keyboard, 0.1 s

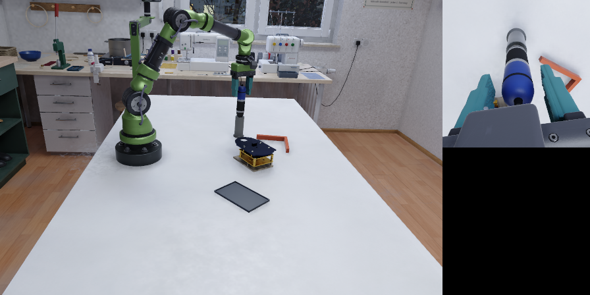R 101 373 1419, -1 100 1, 84 0 54, 58. Camera 571, 2 41 91, 100 -4 0

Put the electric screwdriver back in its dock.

> r14
